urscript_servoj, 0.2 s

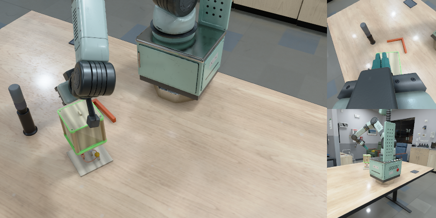R joints 19 49 43 92 119 -97 -25, 466 -100 282, -27 -68 -68, -93 37 0, 6. Camera 950 440 893, -63 -34 -70, -48 88 1
servoj([0.3327, 0.8638, 0.7529, 1.5984, 2.0721, -1.6939, -0.4363])
rq_move(238)

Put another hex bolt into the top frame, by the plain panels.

servoj([0.2265, 0.9363, 0.7270, 1.4855, 1.9860, -1.7257, -0.5132])
rq_move(254)
